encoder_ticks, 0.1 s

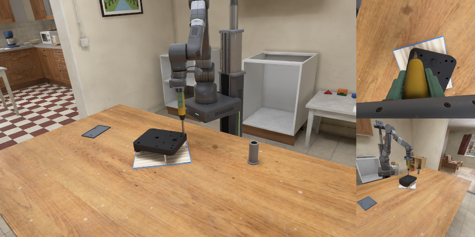R joints -48 28 89 -1 63 -94, 417 293 242, 1 0 -100, 62 78 0, 33. Torso joints 449. Base. Camera 958 1207 630, -45 -80 -40, -85 52 -8
1504,2365,3061,2037,2763,982,33,449,0,0,2048

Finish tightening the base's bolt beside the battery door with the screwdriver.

1505,2365,3062,2038,2762,981,23,449,0,0,2048
